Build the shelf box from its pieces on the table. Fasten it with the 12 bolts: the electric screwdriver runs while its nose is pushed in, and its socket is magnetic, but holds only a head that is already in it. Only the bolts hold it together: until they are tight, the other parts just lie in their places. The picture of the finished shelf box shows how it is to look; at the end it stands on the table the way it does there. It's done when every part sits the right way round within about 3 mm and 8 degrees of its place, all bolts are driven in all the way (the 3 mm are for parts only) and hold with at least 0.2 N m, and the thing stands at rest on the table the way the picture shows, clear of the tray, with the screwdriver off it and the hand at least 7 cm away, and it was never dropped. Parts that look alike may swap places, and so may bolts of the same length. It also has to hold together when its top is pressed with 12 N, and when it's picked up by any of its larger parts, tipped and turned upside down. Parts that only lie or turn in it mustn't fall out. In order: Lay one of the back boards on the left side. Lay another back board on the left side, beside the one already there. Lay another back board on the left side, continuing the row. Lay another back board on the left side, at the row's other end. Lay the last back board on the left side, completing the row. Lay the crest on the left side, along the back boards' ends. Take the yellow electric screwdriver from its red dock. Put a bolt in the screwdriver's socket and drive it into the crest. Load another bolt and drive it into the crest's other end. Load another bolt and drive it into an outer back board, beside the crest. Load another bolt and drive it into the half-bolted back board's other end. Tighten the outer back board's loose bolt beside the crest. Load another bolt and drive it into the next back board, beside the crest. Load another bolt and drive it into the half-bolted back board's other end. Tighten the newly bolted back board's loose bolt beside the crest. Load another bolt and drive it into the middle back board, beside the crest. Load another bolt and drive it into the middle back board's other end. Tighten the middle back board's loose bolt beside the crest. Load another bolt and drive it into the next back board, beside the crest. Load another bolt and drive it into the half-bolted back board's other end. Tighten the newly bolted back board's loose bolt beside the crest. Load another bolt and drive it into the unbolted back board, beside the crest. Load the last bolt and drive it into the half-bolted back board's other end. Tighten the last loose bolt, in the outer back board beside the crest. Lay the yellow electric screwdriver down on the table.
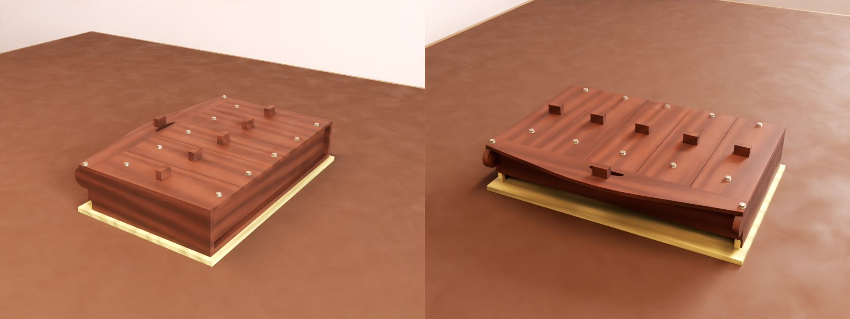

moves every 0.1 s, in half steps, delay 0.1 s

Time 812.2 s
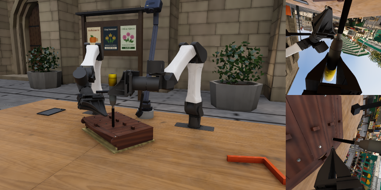C511 R461563466546559433536419454002 L465539457401499514486504401029

L496506495502500499500
L494510501504500498500
L492510506504502498500
L489510509
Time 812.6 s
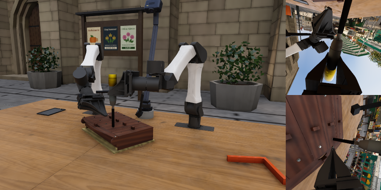C511 R461563466546559433536419454002 L465539457401499514485504401029

L491510508
L491510508504502498500
L491510508
hold
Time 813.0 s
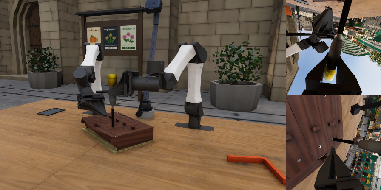C511 R461563466546559433536419454002 L465539458401499515485504401029

hold
hold
hold
hold
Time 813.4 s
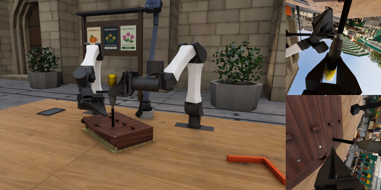C511 R461563466546559433536419454002 L465539458401499515485504401029

hold
hold
hold
hold
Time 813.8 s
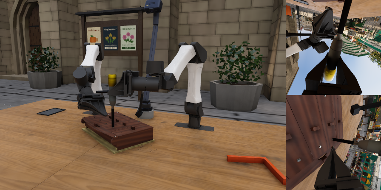C511 R461563466546559433536419454002 L465539458401499515485504401029

hold
hold
hold
hold
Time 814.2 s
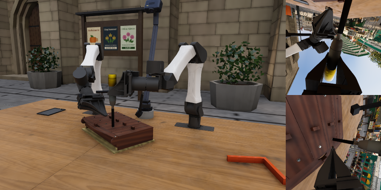C511 R461563466546559433536419454002 L465539458401499515485504401029

hold
hold
hold
hold
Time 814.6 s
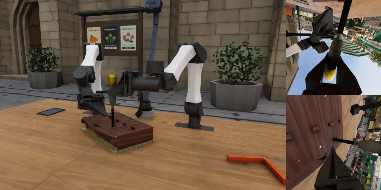C511 R461563466546559433536419454002 L465539458401499515485504401029

L495510502
L498512495501498497500
L504530489505496491500
L508570494517496479500
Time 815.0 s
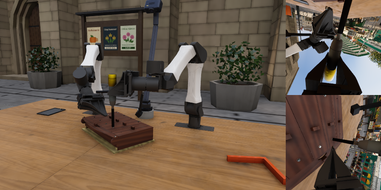C511 R461563466546559433536419454002 L465539458401499515485504401029

L514608503529498467500
L520638515541500458500
L523656523549500452500
L524654524549500452500
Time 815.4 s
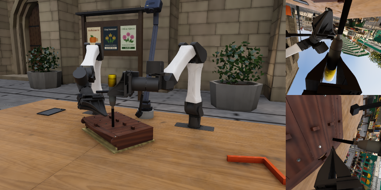C511 R461563466546559433536419454002 L465540457401500515485504401029

L525650526
hold
L526648526
hold
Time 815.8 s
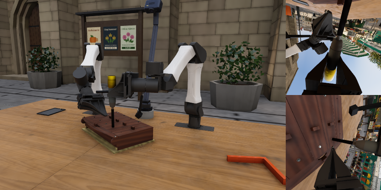C511 R461563466546559433536419454002 L465541457401501515485506401029

hold
hold
hold
hold
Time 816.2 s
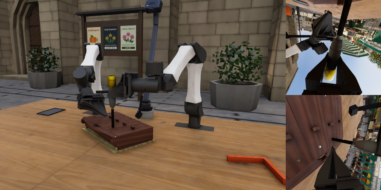C511 R461563466546559433536419454002 L465542457401501515485506401029

hold
L526648526547500453500
hold
hold
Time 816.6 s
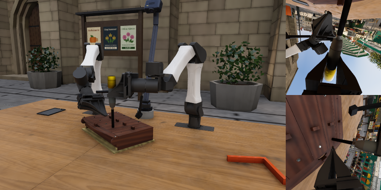C511 R461563466546559433536419454002 L465542457401501515485506401029

hold
hold
hold
hold
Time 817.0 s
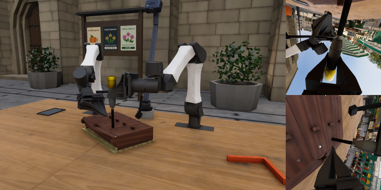C511 R461563466546559433536419454002 L465542457401501515485506401029

hold
hold
hold
hold
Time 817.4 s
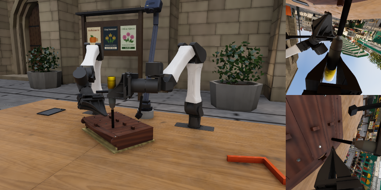C511 R461563466546558433536419454002 L465542457401501515485506401029

hold
hold
hold
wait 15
L519600518532500468500
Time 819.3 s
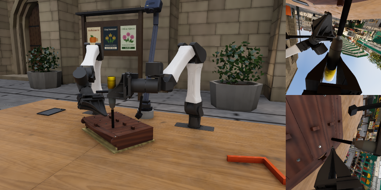C511 R461563466546558433536419454002 L465542457401501515485507401029

L508538508512500488500
L502490505499498503500
L500450509489496514500
L499442507485494515500
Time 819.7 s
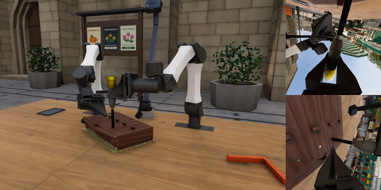C511 R461563466546558433536419454002 L465541457401500515485506401029

L499446507485492515500
L497432503482492519500
L496410502476494524500
L496392500472498530500
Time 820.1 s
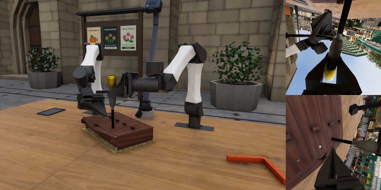C511 R461563466546558433536419454002 L465540457401499513487505401029

L496376502467498534500
L498364501462498538500
L499354503461498541500
L499346503458498543500
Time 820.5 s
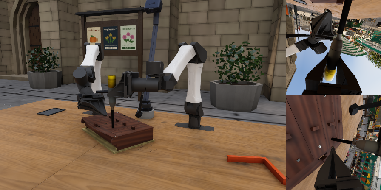C511 R461563466546558433536419454002 L465540457401499512488505401029

L500340504457498545500
L503342507458500543500
L507354512462502538500
L512384517471504528500
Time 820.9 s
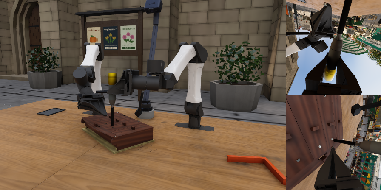C511 R461563466546558433536419454002 L465535457401495512488500401029

L516414521479506518500
L515428520
L513436519
L510440513486504513500
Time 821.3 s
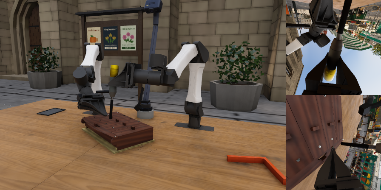C511 R461563466546558433536419454002 L466529459401491513487495401029

hold
hold
L506446508
hold
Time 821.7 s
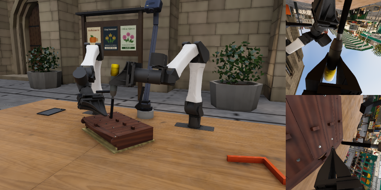C511 R461563466546558433536419454002 L467529459401492514486495401029

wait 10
R498498505508502492500
R490498513517506484500 L505442507
R474500516531514471500 L491434500487498519500
R452500519545524458500 L474422490492496526500
R428502521555536447500 L448408486497496532500
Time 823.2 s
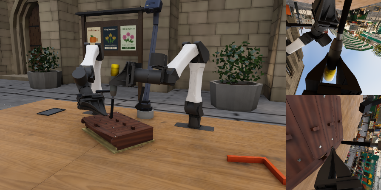C511 R460563466547559434533419451002 L466529460401492515486495401029

R413502521564546437500 L422396482502496540500
R406504524567552429500 L393390486507500547500
R405508528571554423500 L378390495514502553500
R404506531570556417500 L371394509520506555500
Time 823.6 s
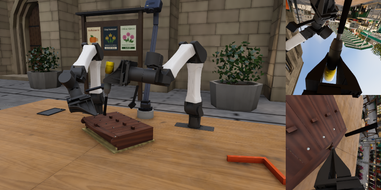C511 R447564468548563439505429430002 L459525458402485514486500401029

R403504532570560410500 L374402521522510556500
R401498533565562408500 L383412532524512555500
R400494531558562409500 L395424540525512552500
R407490528549558417500 L412442539523512547500
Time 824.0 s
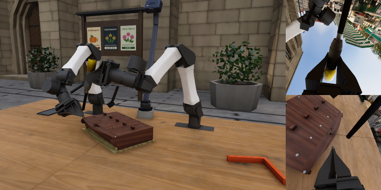C511 R430567472552564443462457418002 L439522460406471516480511403029

R416490524540550426500 L431456532520508539500
R435490516529540441500 L452466521512504532500
R452490510518528457500 L471470508507500525500
R469490503 L487462499
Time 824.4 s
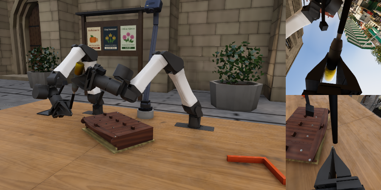C511 R416568477555558441432490427002 L426526466409462518472521406029

L494452496498496525500
R491490495501504488500
L501438497
hold
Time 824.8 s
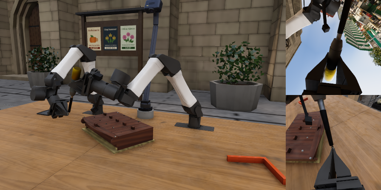C511 R413567478557556439427499431002 L424529466409462517472524407029

hold
hold
hold
L501440497494496522500
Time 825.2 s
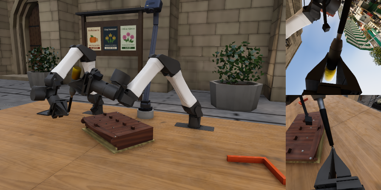C511 R413567478557556439427499431002 L424529466410461518472524407029

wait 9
L504440498
R503486497495500493500 L510434498492496521500
R507480497492498492500 L514430498
R507478497490498493500 L516430497
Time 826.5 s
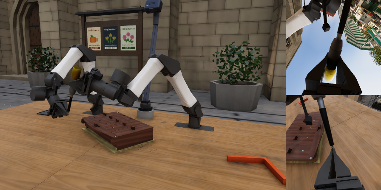C511 R413567478557555439427499431002 L424529466410461518472524407029

R507476497490498491500 L515432500
R507474495488498492500 L512444503492498517500
R507470495488496492500 L509456505495500513500
R508468492486496493500 L505468507495500509500
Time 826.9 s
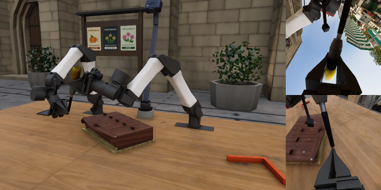C511 R414566478559553439428500431002 L424528465410461517472523407029

R507464490484496494500 L504476509496502506500
R505462487481496497500 L503478507
R504462483479496498500
R504462483478496499500
R504462483
R504464483480496500500
R503466486482496499500
